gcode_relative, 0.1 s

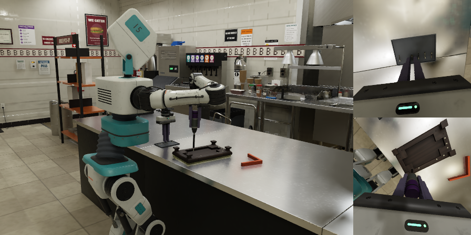R 370 -192 214, 0 5 -100, 74 -67 -3, 33. L 452 206 27, 0 0 -100, -100 0 0, 12. Base. Camera -669 -1424 588, 58 79 -20, 80 -60 0

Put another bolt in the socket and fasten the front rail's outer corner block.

T1 G91 G1 X-2.1 Y-1.7 Z-4.0 A-0.8 B-0.1 C-0.6 S0.3
